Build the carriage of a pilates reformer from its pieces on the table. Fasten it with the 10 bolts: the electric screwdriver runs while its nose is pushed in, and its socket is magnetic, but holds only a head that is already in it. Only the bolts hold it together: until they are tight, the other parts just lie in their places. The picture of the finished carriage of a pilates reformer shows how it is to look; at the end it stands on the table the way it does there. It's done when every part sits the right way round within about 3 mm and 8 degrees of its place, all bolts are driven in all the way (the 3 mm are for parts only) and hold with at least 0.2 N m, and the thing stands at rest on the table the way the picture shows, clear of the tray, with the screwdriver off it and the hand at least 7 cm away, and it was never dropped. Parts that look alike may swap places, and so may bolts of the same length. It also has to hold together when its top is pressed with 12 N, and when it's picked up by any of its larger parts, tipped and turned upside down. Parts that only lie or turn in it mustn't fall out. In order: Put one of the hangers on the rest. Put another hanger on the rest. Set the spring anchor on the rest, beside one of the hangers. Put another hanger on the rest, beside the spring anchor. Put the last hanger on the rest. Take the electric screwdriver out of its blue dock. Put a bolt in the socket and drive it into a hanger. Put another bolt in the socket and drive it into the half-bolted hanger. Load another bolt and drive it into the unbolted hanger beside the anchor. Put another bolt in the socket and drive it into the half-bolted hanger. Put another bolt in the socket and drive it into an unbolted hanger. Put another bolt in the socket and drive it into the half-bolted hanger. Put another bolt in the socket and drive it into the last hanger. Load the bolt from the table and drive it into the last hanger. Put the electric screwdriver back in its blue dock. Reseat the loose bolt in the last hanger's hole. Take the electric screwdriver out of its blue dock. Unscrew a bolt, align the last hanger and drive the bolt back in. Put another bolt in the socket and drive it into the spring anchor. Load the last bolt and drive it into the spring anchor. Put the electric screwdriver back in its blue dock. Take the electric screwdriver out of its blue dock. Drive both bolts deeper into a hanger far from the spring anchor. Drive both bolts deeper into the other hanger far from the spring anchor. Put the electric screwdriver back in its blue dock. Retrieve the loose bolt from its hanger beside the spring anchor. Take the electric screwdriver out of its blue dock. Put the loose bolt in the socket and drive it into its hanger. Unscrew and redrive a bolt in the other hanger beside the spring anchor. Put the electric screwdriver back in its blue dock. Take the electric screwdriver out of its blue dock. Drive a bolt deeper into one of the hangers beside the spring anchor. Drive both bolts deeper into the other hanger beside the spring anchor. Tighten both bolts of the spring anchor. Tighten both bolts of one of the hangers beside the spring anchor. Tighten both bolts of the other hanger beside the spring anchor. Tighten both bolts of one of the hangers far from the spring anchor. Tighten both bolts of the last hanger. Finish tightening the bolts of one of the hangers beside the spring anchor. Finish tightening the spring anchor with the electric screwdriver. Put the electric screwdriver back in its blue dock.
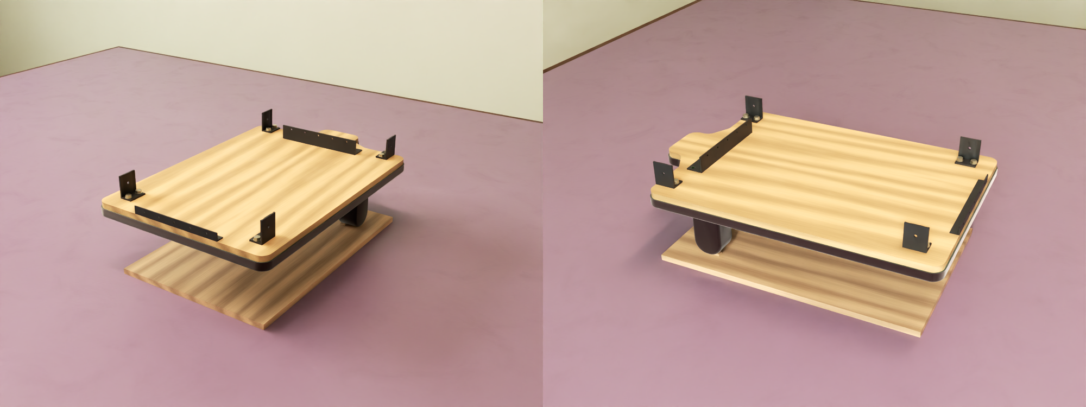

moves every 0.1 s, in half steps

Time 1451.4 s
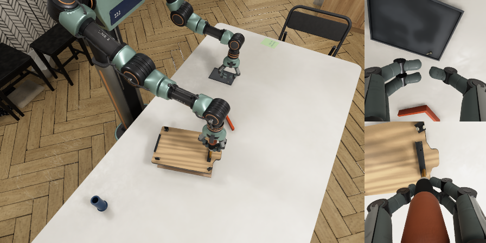C556 R521722368499600500595501470018t500478645i512515646m488512646e454652409 L554760500489599489597508478011t500515629i512486631m488487631e490681540

hold
R496498501
hold
hold
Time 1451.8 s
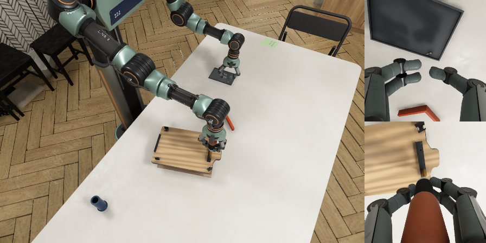C556 R521723368499600500595501470018t500478645i512515646m488512646e454653409 L554760500489599489597508478011t500515629i512486631m488487631e490681540

R497494502
hold
hold
hold
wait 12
